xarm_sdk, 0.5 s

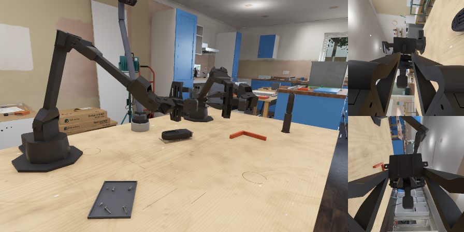R 346 -19 215, 0 100 0, 0 0 100, 56. L 383 44 212, -70 -71 -1, -1 2 -100, 19. Camera 836 -689 337, -64 74 -23, 75 66 4
right.set_servo_cartesian([346.0, -18.5, 215.2, 90.2, -0.3, -179.8])
right.set_gripper_position(727)
left.set_servo_cartesian([382.7, 43.9, 212.3, -90.6, -1.0, 135.5])
left.set_gripper_position(250)

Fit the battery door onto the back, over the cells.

right.set_servo_cartesian([345.9, -18.6, 215.0, 90.2, -0.3, -179.7])
right.set_gripper_position(681)
left.set_servo_cartesian([359.9, 22.5, 211.0, -91.2, -1.1, 135.6])
